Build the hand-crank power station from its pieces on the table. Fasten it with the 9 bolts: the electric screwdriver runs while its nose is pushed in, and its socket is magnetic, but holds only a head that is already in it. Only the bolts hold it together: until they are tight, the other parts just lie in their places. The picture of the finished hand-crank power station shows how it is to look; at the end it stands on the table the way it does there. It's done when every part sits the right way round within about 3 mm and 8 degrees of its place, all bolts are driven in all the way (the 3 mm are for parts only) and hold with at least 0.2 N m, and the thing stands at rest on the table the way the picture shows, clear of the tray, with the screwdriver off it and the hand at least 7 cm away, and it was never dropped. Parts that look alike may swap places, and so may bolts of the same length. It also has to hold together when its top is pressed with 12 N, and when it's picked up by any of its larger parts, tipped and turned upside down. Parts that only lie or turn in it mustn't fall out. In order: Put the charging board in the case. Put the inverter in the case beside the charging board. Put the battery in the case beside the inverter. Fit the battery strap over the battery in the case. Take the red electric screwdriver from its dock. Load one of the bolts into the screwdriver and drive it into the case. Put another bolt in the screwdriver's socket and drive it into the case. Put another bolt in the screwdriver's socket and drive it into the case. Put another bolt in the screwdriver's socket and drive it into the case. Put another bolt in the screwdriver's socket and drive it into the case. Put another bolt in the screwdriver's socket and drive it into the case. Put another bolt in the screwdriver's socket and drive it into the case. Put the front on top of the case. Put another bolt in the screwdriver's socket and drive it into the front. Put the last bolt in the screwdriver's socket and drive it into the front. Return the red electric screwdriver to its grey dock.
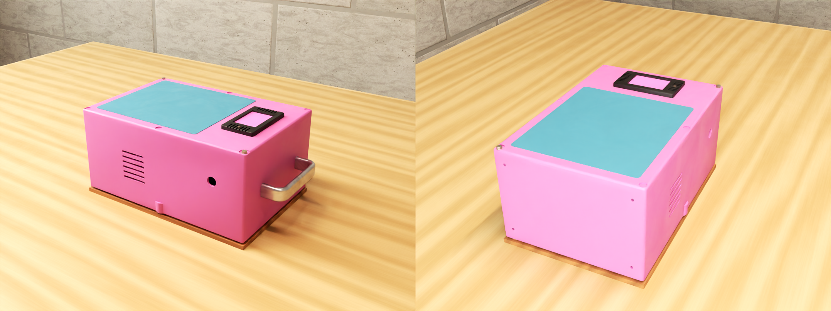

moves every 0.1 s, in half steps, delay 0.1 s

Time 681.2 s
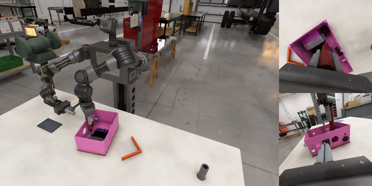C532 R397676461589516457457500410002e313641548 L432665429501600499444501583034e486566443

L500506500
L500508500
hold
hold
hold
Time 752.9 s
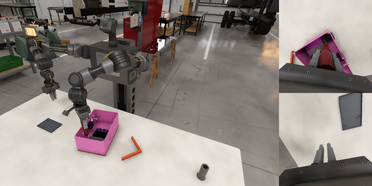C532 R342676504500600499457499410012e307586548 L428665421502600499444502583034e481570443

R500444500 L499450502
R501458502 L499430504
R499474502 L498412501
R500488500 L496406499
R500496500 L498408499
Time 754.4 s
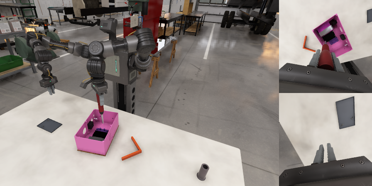C532 R342664504500600499457500410012e308575551 L456628430501600499444501583034e513545452

L592500526
L582502525
L565508520
L546514515
L523514508502500501500
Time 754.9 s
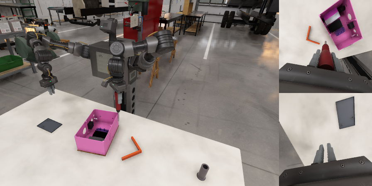C532 R342664504500600499457499410012e308575551 L478630436500600500444500583034e537547455

L509512505
L502506501
hold
hold
hold
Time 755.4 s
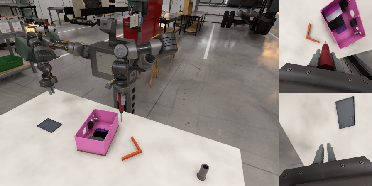C532 R342664504500600499457499410012e308575551 L482633437500600501444499583034e540549455

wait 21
R500500500 B500500502
R503500497500498500500 L506498502 B500500507
R508500488500496500500 L515498504500498500500 B500500514
R514500481500496500500 L526498505500496500500e520498512 B500500522
R517498476500494500500 L529498506500494500500 B500500528
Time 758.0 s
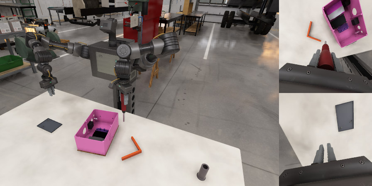C532 R344665499500600499462500408012e309575547 L487632439500600501441500581034e544550457

R517498476500494500500 L529498506500492500500 B500500534
R517498478500494500500 L527498508500494500500 B500500539
R516500480500494500500 L525498509500494500500 B500500545
R517500482500494500500 L524498511500494500500 B500500551
R519500483500496500500 L524498511500494500500 B500500556
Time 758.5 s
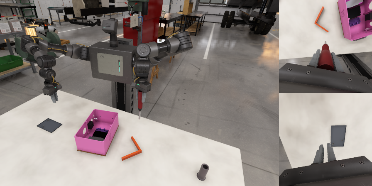C532 R361664477500600500481500402012e318575520 L513633447500600501425500567034e565551473

R519498484500496500500 L524498511500496500500 B500500560
R516498486498494499500 L522496512500496500500 B500500565
R516500488e518492486 L517496513500496500500 B500500569
R515500490500496500500 L515498513500496500500 B500500573
R515498492499496502500 L513498512500496500500 B500500576
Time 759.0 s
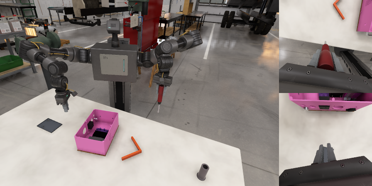C532 R392665453501600500509500400012e339574484 L546632467500600501410499543034e589552505

R514498494500496500500 L513498512500496500500 B500500578
R514498496 L509496511 B500500581
R509500498500498500500 L506496510501498498500 B500500582
R507500498 L502496509 B500500584
R506500500 L502498507500498500500 B500500583
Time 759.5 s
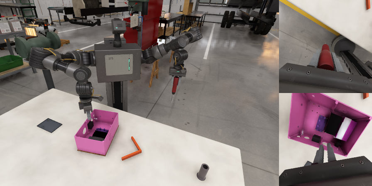C532 R435664437500600500542500409012e374574451 L576632502500600501401500511034e605553550

B500500583
B500500583
B500500582
R496498501 L496496499 B500500580
R492498500 L495496495 B500500578
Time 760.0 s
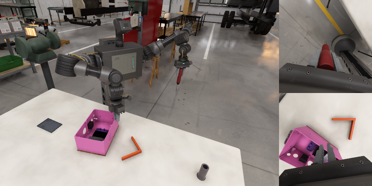C532 R478664436500600500568500427012e417574430 L591633542499600501402499478034e604554598

R490500497 L496498491500502500500 B500500574
R488500497500502500500 L497498489 B500500572
R487500496 L497496489498504499500 B500500569
R485500496500504500500 L499496487 B500500564
R483500493 L498498485500504500500 B500500561
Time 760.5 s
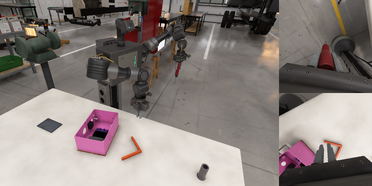C532 R512664445500600500585500448012e456574423 L594632577499600500411499454034e591553635

R481498493500504500500 L499498481502504501500 B500500554
R478500490500504500500 L500498477501504498500 B500500549
R477500487501506498500 L503496474501504498500 B500500543
R478500488501506498500 L503496476500506500500 B500500538
R478500488500506500500 L503496476500506500500e503490476 B500500532
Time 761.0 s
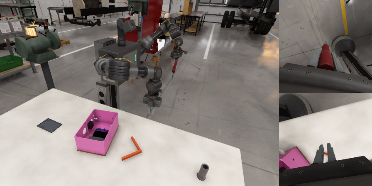C532 R530664455501600500592499461012e481574423 L591632598500600501420500441034e576552655

R477500485 L503498474500506500500 B500500526
R475500485500506500500 L506498472500506500500 B500500519
R476500483500506500500 L504498470500506500500 B500500512
R474500482500506500500 L504496470500506500500 B500500506
R476500483500506500500 L506496472500506500500
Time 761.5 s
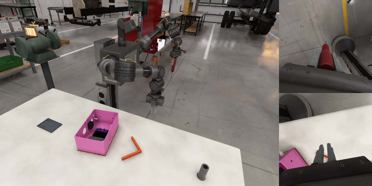C532 R533664457501600500593499464012e488575422 L590633601499600500421500439034e570550659

R478500488500506500500 L505498476
R486500492 L502498484500504500500
R492500498
hold
hold
